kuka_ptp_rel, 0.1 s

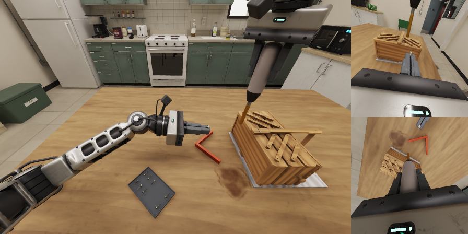R joints 129 40 -100 93 -66 105 -82, 434 -200 377, 9 -9 -99, 71 70 0, 36. L joints 44 28 -55 102 -68 39 -57, 417 -87 202, 0 -99 -12, -100 0 0, 2. Torso joints 361. Base. Camera 126 2 485, 78 2 -62, 2 -100 0

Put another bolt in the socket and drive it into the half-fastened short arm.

R: PTP_REL {A1 -0.26, A2 -2.88, A3 0.81, A4 -0.83, A5 0.82, A6 -0.31, A7 2.20}
R: GRIP(25.8)
L: PTP_REL {A1 0.03, A2 -0.03, A3 -0.02, A4 -0.05, A5 -0.01, A6 0.01, A7 0.02}
L: GRIP(0.0)
